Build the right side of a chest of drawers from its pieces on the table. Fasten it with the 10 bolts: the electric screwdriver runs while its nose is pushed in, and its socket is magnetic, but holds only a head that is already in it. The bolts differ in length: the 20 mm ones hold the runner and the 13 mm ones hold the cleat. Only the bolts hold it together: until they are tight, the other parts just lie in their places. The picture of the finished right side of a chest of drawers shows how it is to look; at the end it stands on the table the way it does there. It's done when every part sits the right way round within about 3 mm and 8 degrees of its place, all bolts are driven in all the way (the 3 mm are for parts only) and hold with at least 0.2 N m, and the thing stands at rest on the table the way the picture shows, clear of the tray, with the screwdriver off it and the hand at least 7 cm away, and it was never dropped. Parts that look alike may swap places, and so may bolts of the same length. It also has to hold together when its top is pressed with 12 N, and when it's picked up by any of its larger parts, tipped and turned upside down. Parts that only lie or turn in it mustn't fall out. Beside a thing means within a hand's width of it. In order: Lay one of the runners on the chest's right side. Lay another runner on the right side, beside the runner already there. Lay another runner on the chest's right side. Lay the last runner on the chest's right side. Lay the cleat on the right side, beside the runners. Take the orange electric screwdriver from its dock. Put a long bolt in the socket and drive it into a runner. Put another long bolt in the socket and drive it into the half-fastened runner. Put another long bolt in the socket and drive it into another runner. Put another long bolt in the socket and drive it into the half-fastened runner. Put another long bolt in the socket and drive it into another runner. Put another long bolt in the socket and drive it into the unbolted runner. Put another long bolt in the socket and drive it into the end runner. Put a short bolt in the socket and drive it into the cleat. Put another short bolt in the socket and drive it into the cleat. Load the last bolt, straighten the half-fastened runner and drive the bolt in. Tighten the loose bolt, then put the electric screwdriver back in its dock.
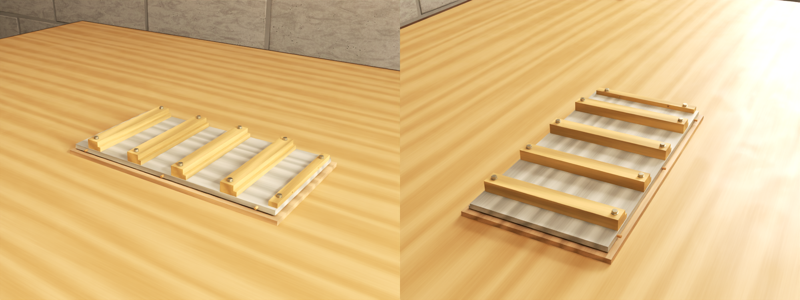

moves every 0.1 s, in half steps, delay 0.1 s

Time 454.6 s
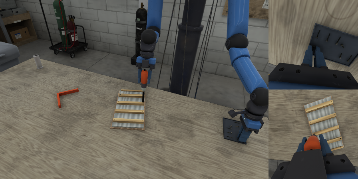C536 R509625440492594467402498519039e527589536 L622664380496599489526512596011e626579461

hold
L500502500
R500512500 L500502500500500500496
hold
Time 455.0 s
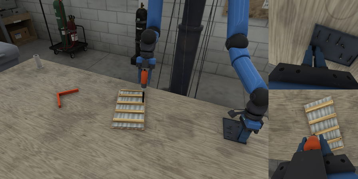C536 R509625440492594467402498519039e527589536 L622665380496599489526512596011e626578461

hold
hold
L499500498500500500497
hold
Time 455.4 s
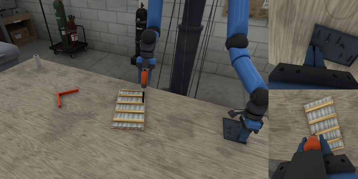C536 R509625440492594467402498519039e527589536 L622665380496599489526512596006e626579461

hold
L500500500500500500508
hold
hold
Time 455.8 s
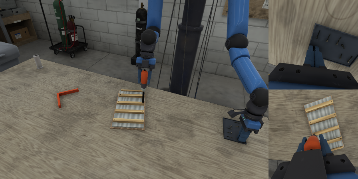C536 R509625440492594467402498519039e527589536 L622665380496599489526512596006e626579461

R500510500
hold
hold
hold
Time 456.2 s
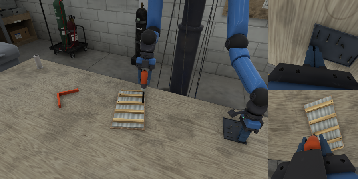C536 R509625440492594467402498519039e527589536 L622665380496599489526512596006e626579461

L500498500
L498498501
L497500505
R500510500 L495502507
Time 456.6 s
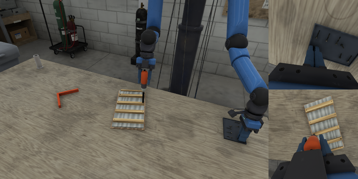C536 R509626440492594467402498519039e527589536 L622664380496599489526512596006e626579462

L498502504500500500514
L500502503500500500504
hold
hold
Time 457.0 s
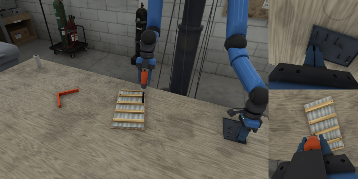C536 R509626440492594467402498519039e527589536 L622665381496599489526512596006e626580463

R500510500
hold
hold
hold
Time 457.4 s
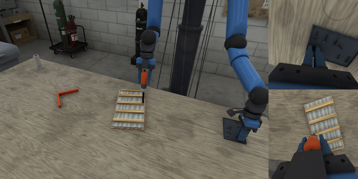C536 R509626440492594467402498519039e527589536 L622665382496599489526512596010e626580463

hold
R500510500 L500500497503500498500
L503500498508500497500
L503500498512500496500
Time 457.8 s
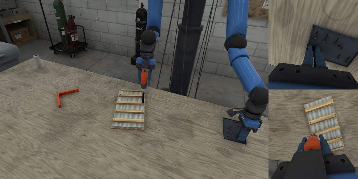C536 R509626440492594467402498519039e527589536 L622665381497599489526511596010e626579462

R500510500 L504502499515500496500
L504502499512500496500
L504504499508500497500
L502504499
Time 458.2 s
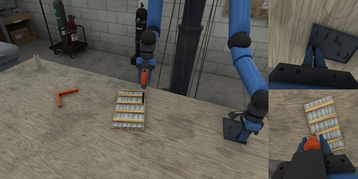C536 R509626440492594467402498519039e527589536 L623665381500600499526501597010e626575455

L500504500
R500510500
hold
L499502498500500500490
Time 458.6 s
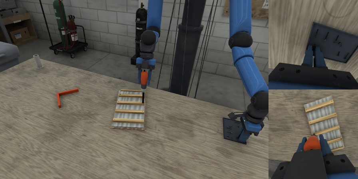C536 R509626440492594467402498518039e527589536 L623665381500600500526500597010e626574454

R500512500
hold
hold
hold
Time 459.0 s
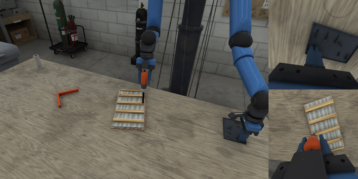C536 R509626440492594467402498518039e527589536 L623665381500600500526500597001e626574454

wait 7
R500510500
R500508500
R500504500
R500500500
R501500502
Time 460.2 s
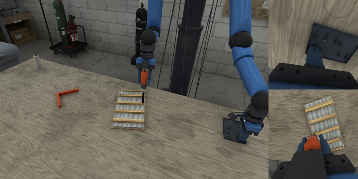C536 R509626440492594467402498519039e527589536 L623665381500600500526500597001e626574454

hold
hold
hold
hold
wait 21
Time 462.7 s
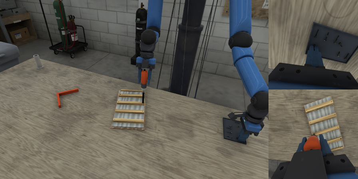C536 R509625440492594467402498519039e527589536 L623665381500600500526500597001e626574454

hold
hold
hold
hold
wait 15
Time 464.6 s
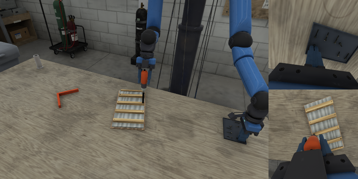C536 R509625440492594467402498519039e527589536 L623665381500600500526500597001e626574454

hold
hold
hold
hold
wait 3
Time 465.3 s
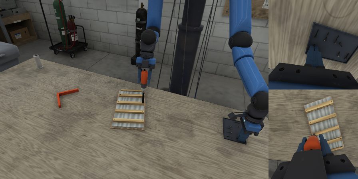C536 R509625440492594467402498519039e527589536 L623665381500600500526500597001e626574454

hold
hold
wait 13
R500504500 L500500500
R498504501 L500494500
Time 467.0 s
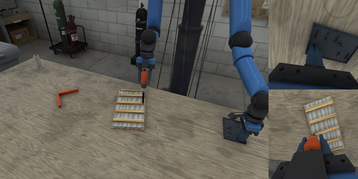C536 R509625440492594467402498519039e527589536 L623665381500600500526500597001e626574454

R492504503498500494500 L497484502501500502500
R485504507496500488500 L489474506502502503500
R480504510491500482500 L477470516505502509500
R474504515489500476500 L457472529508504517500
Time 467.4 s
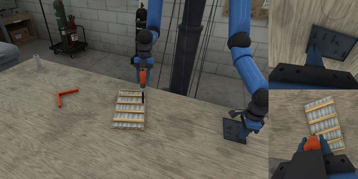C536 R507625440498594465402505518039e526589537 L621661382498600501527500596001e625575456

R470506516489500473500 L438476541513506526500
R467510516488500471500 L421482552514506535500
R470512516488500471500 L412486559515506539500
R471512515489500473500 L407486560516508540500
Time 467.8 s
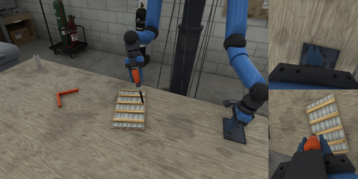C536 R500627444518588455405528516039e524590541 L606656392477597510531497595001e625579462

R475510514490500477500 L404484560516508540500
R481502512493500485500 L403482561516506540500
R491492507497502490500 L405482564515506542500
R500480503 L409482566513506543500
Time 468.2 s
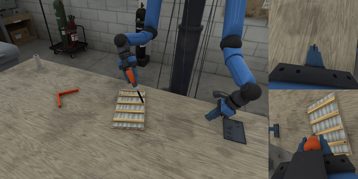C536 R495628446530581449410542514039e522590542 L585653405451584523537496593001e623582468

R513470497500502497500 L415482564514506540500
R534464491502504499500 L426484558513504536500
R556460484503508498500 L441486544509502528500
R576460476503510495500 L459490529506502521500
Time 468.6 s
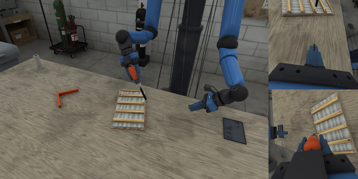C536 R500622445530581449412544517039e523590542 L568649419431565532542499591001e622584473

R587462472503510495500 L478494514504502512500
R589462468505510496500 L491498505502500506500
R588460467506512495500
R588460469505512493500
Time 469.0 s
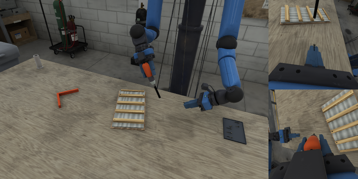C536 R519613438528582450415545527039e525590541 L563648422426558535542500591001e621585474

R584466475503510495500
R580476478502510496500
R568486480502508496500
R550498483
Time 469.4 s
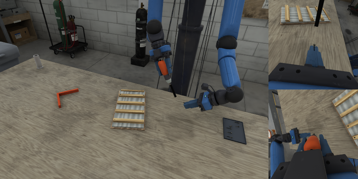C536 R537607432526583450419547535039e528589536 L563648421426558534542500591001e621585474

R531506488502502499500
R515508496
R506506501
R501502502
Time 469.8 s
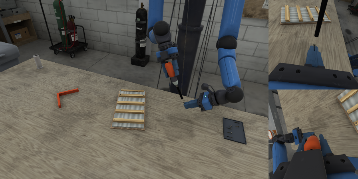C536 R543609430526583451420547537039e529589534 L563648421426558534542500591001e621585474

hold
R500498500 L501498502
hold
hold
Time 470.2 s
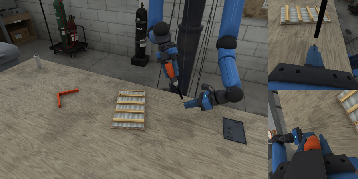C536 R543609430526583451420547537039e529589534 L563648422426558534542500591001e621585474

hold
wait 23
R503500500
R504504499
R507508499
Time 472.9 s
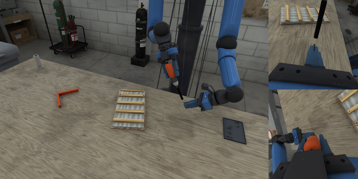C536 R544610430526583451420547537039e529589534 L563648422426558534542500591001e621585474

R509514498
R510514497
R509510498
R506508501
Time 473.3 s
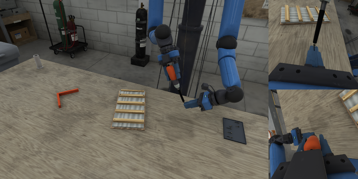C536 R546613429526583451420547537039e530589535 L563648422426558534542500591001e621585474

R504508499
R504506499
R504508499
R507510499 L498496501
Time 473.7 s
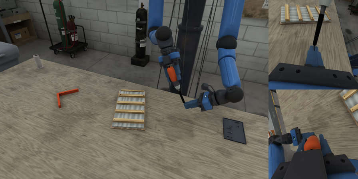C536 R546614429526583451420547537039e530589535 L563649421427559534542500591001e621585474

R507510499
R507510499
R507510499
hold
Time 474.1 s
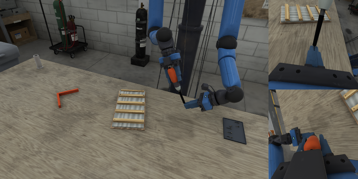C536 R547616429526583451420547537039e530589535 L564649421427559534542500591001e621585475

hold
hold
hold
R501502502
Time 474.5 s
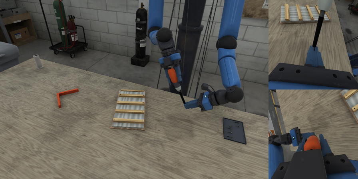C536 R547616428526583451420547537039e530589535 L564649421427559534542500591001e621585475

R500500500
R500498500
R498498501
hold
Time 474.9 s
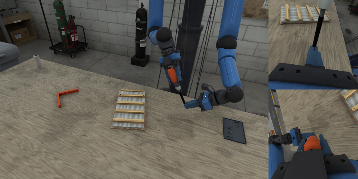C536 R547615429526583451420547537039e530589535 L563648421427559534542500591001e621585474

hold
hold
hold
hold
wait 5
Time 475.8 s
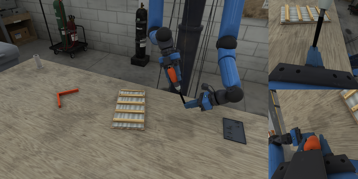C536 R547615429526583451420547537039e530589535 L563648422427559534542500591000e621585475

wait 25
L498498501500500500514
L498498501500500500510
hold
hold
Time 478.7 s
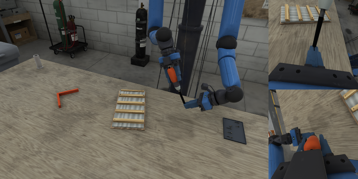C536 R547615429526583451420547537039e530589535 L563649422427559534542500591001e621585475

hold
hold
hold
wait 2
R501496502 L504498499
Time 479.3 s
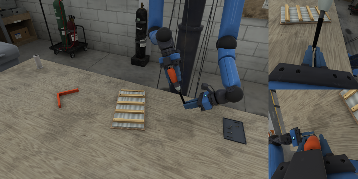C536 R547616429526583451420547537039e530589535 L563648422427559534542500591011e621585475

R497492502 L508498497
R492488503 L512496493498502501500
R487486505 L518496491496504501500
R471488508501500504500 L524498489484512500500
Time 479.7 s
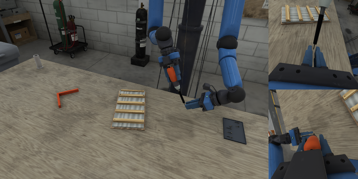C536 R546614429526583451420547537039e530589535 L565648420427559535543501590011e621584474

R453490511502502509500 L527500486473520501500
R431494513504502512500 L529502482461530502500
R411496513507502515500 L534508481451540503500
R401496516508502519500 L534510481448546502500
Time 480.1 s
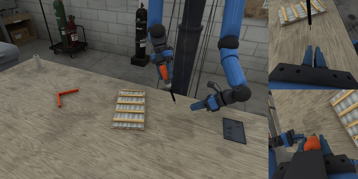C536 R533613432520586453417540539039e528589535 L572648417432566533559522578011e622584473

R398496519509502521500 L532508480448548502500
R395498519509502521500 L534506478450550501500
R394502520509502521500 L534506478450552501500
R394504517509502521500 L532508480452554500500
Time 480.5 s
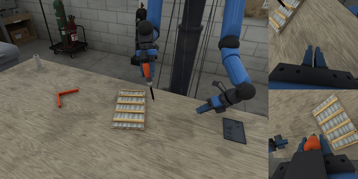C536 R510613436506591459413524542039e525589533 L579650412443577528580547537011e623584472

R396502516509502521500 L532510483455556497500
R397502515510502520500 L532508480456558496500
R401504516510502520500 L532508480459560496500
R414504514509500518500 L532508480461560495500
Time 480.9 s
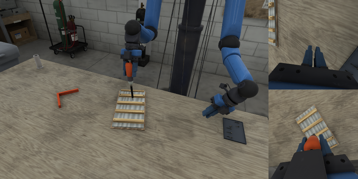C536 R487614439491594466411508544039e521588530 L586652407455586523585549482011e623584472

R435504511505500513500 L535508480462560494500
R458506508505502509500 L535508480467562493500
R478508504 L532506480468564492500
R493506501 L532506480470566491500
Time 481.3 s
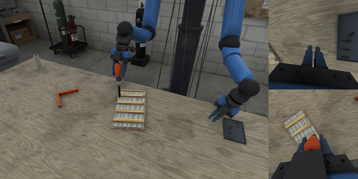C536 R475616442483594470411498545039e518587528 L594654403468593517566535433011e623583471

R498504501 L532506480473566488500
R501502502 L534506478476566489500
L534506478479568489500
L535506480480568488500
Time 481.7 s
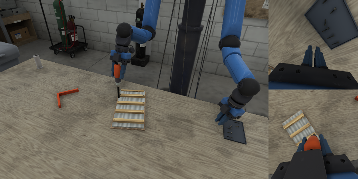C536 R474618442483594471411498545039e517587528 L601655398483598510524515404011e622583470

L534506481480568485500
L530504484486562485500
L526502485490554487500
L519502488493538491500
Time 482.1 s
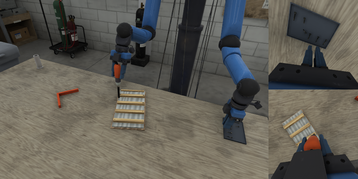C536 R474618442483594471411498545039e517587528 L608657394496600504476503403011e622583469

L511502491495524494500
L505500496496512495500
hold
hold
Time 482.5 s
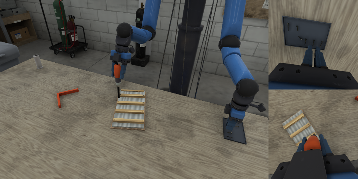C536 R474618442483594471411498545039e517587528 L610657392501600501461501408011e622583469

hold
hold
hold
hold
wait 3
